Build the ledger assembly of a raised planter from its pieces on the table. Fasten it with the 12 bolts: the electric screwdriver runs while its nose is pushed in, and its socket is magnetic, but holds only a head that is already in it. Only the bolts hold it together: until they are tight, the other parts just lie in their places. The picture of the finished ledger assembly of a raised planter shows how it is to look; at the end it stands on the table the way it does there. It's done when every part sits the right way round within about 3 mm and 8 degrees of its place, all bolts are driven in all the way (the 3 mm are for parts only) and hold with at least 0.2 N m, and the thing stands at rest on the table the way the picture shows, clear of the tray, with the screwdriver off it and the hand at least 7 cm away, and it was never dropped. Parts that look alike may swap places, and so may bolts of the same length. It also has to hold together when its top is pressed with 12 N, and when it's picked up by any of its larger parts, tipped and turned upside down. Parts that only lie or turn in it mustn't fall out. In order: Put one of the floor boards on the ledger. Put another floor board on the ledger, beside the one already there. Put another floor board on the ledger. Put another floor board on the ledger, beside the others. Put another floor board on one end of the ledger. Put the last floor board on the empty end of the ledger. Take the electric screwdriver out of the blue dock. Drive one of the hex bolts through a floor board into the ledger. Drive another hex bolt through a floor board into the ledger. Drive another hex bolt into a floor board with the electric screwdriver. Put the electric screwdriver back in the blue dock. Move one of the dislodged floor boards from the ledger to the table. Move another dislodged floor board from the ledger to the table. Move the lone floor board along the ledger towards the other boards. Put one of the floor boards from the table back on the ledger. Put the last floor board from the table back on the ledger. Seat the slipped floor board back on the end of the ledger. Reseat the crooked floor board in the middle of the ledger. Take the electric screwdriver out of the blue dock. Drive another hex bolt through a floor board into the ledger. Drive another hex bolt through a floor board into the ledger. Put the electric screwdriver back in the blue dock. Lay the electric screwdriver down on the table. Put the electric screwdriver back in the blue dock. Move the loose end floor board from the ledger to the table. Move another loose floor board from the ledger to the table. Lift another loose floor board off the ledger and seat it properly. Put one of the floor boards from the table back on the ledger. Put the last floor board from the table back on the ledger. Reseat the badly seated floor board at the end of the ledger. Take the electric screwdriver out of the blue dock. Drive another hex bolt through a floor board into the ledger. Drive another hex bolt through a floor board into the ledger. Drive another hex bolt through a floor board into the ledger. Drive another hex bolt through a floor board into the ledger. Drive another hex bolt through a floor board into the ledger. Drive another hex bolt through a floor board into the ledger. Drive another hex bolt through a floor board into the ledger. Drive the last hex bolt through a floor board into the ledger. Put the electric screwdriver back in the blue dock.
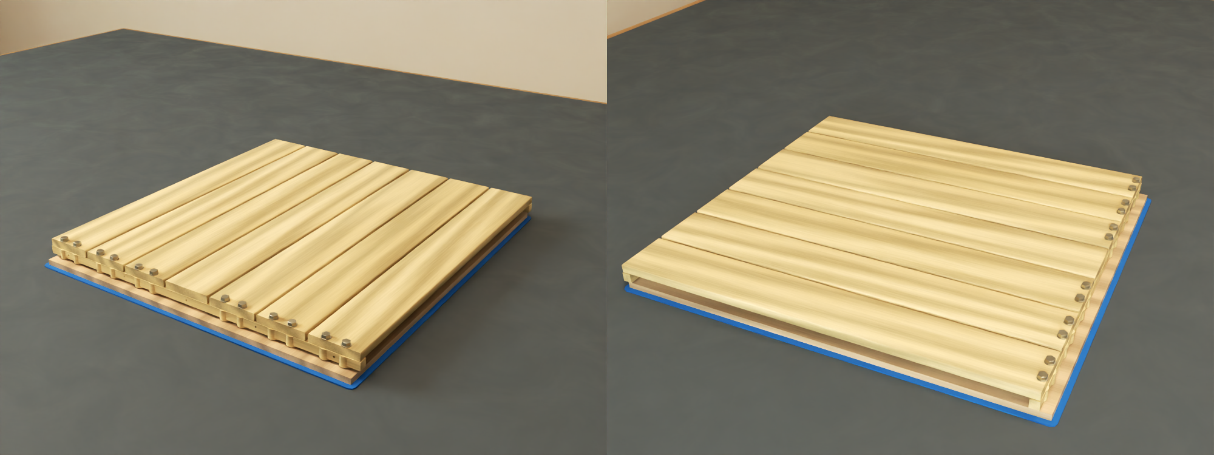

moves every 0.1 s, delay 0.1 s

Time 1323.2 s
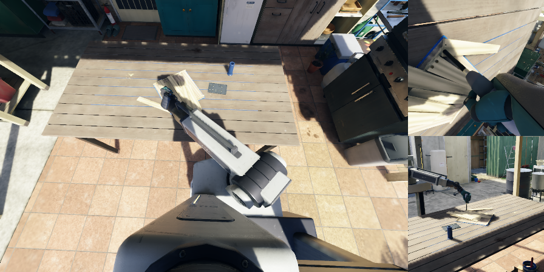C568 R449683406538541583412543520000t537565601i519531574m505528574r492526569l481529565e470641344

R501499500501500499500
hold
R501500501501500500500
hold
hold
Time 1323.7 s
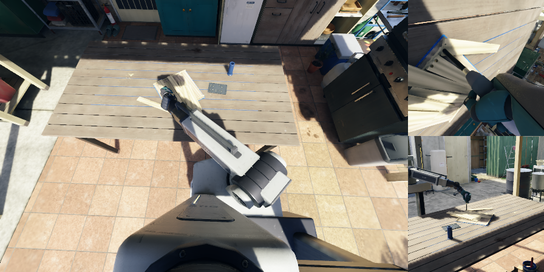C568 R449683406539540583412543521000t537565601i519531573m505528574r492526569l481529565e470641343

Rr500499498
Rl503500496
R501500500
R501499500r499500498
Ri500499479
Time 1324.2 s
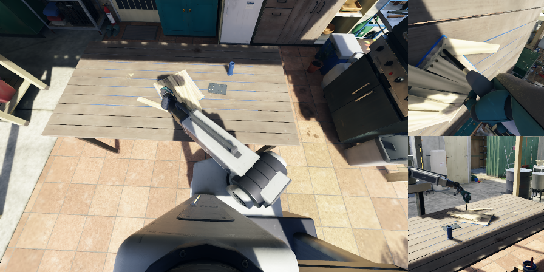C568 R449683406539539583412543521000t537565601i519531573m505528574r492526569l481529564e470641343

hold
Rr500500497
hold
hold
hold
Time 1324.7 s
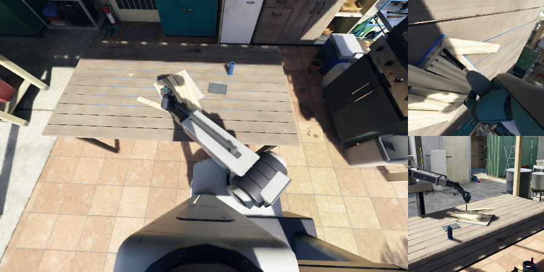C568 R449683406539539584412543521000t537565601i519531573m505528574r492526569l481529564e470641343

hold
hold
Rl503501496
R501499501
R500498501
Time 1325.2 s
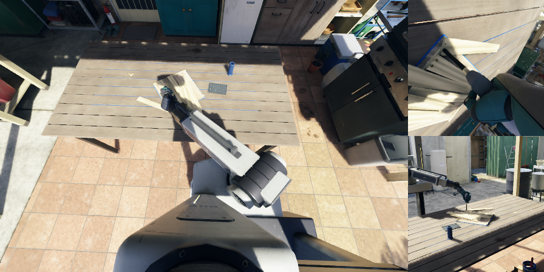C568 R449683406539539584412543521000t537565601i519531573m505528574r492526569l481529564e470641343

hold
hold
hold
Rr499500497
hold
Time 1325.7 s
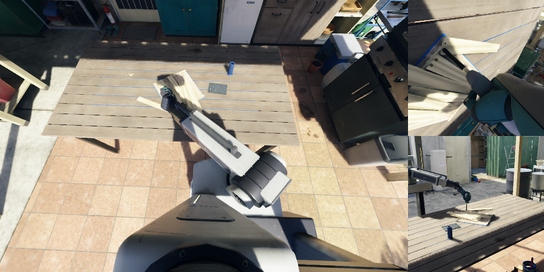C568 R449682406539538584412543521000t537565601i519531573m505528574r491526569l481529564e470641343

hold
hold
hold
Ri499500479l503500496
Rr500500496
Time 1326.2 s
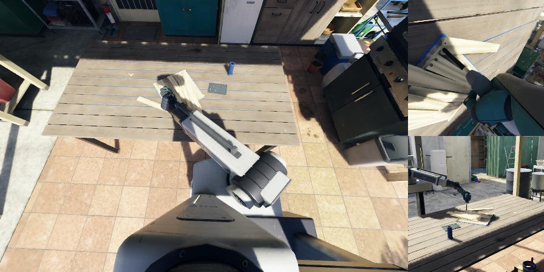C568 R449682406539538584412543521000t537566601i519531573m505528574r491526569l480529564e470641343

hold
hold
Rt498506497
hold
Ri500499480
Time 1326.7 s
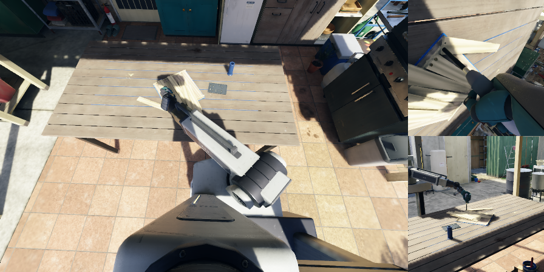C568 R449682406539538584412543521000t537565602i519531573m505528574r491526568l480529564e470641343

hold
hold
hold
Rr501501497
hold
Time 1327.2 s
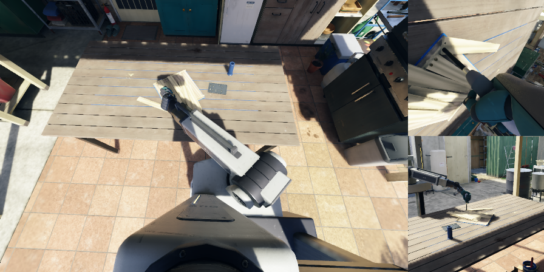C568 R449682406539538584412543521000t538565602i519531573m505528574r492526568l480529564e470641343

Rt497506497
hold
hold
hold
Rr500500496
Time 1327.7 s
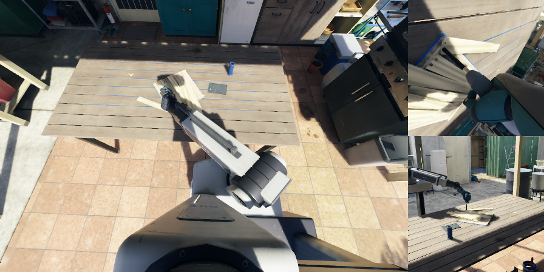C568 R449682406539538584412543521000t538565602i519531573m505528574r492526568l481529564e470641343

Rt496506496
Rr499500496
hold
hold
hold
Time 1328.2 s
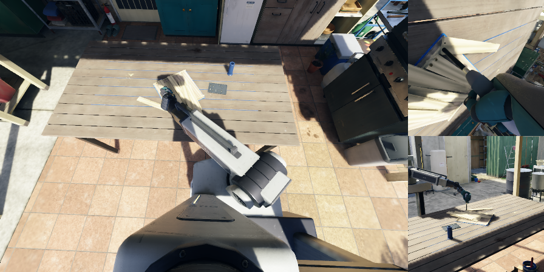C568 R449682406539538584412543521000t537566601i519531573m505528574r492526568l481529564e470641343

hold
hold
hold
hold
Ri500499481r500499497
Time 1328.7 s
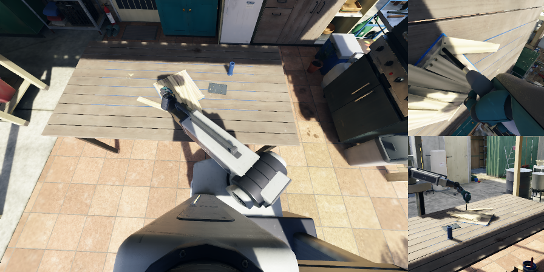C568 R449682406539538584412543521000t537566601i519531573m505528574r491526568l480529564e470641343

hold
Rl504500497
hold
hold
hold
